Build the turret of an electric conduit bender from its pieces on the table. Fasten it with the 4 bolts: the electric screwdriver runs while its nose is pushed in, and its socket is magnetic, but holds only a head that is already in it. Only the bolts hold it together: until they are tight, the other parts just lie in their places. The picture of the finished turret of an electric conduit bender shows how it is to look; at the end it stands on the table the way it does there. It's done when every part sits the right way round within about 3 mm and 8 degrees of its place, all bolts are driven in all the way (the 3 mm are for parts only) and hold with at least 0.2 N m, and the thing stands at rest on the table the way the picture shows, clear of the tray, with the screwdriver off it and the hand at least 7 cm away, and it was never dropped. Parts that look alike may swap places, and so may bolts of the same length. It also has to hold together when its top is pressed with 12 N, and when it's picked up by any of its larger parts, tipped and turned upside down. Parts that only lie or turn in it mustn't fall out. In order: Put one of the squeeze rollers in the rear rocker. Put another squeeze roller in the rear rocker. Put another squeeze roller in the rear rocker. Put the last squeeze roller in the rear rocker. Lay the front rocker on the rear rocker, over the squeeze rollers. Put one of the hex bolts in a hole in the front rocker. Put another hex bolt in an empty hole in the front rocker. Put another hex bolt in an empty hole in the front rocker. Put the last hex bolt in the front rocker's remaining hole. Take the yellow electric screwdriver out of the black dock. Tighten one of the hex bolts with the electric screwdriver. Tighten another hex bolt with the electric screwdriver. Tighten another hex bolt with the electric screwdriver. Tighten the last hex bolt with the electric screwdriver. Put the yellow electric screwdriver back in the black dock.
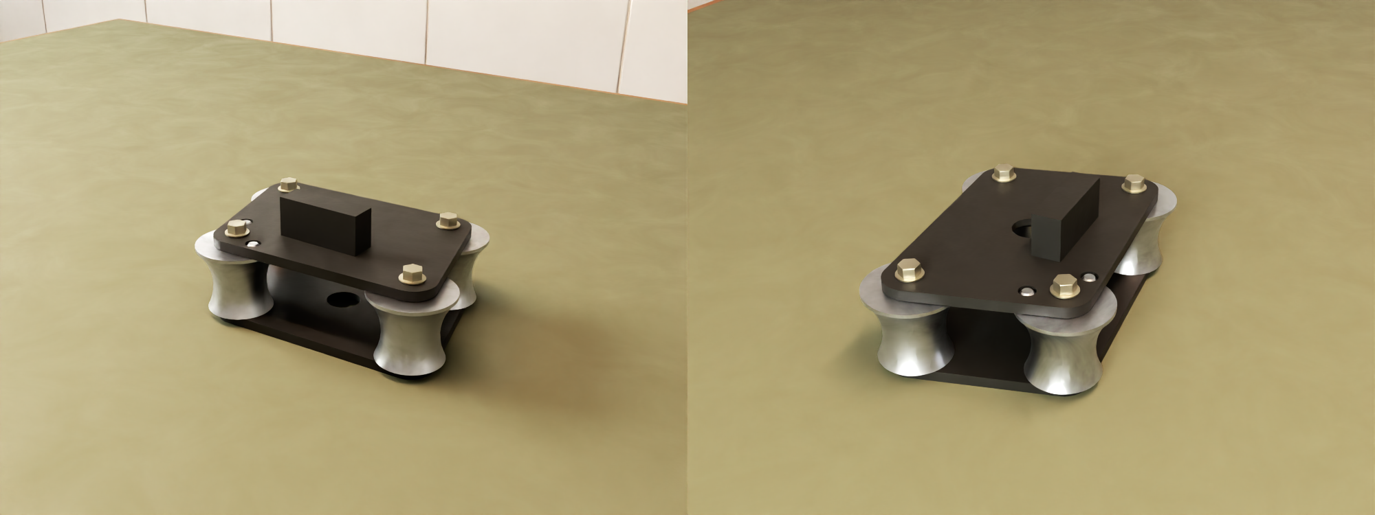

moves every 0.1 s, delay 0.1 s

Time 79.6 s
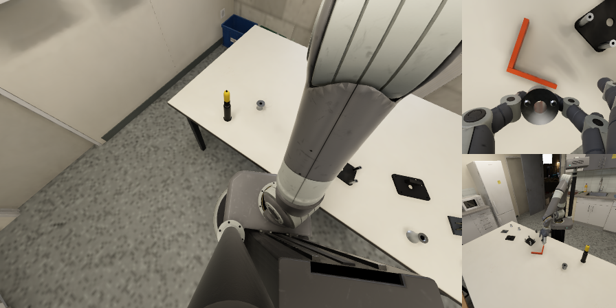C568 R598665339519598498514495401026t500474675i530595676m500523678r470595676e537525287 E507568

R536497462499505500500
R537497462500505499500
R537496463500505499500
R532500466499504499500
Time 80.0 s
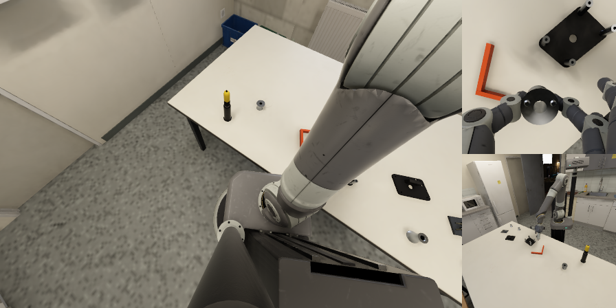C568 R614664321519598496507495400026t500474675i530595676m500523678r470595676e544524281 E507568

R526505473499504499500
R519511481
R513515488
R507518493500501500500
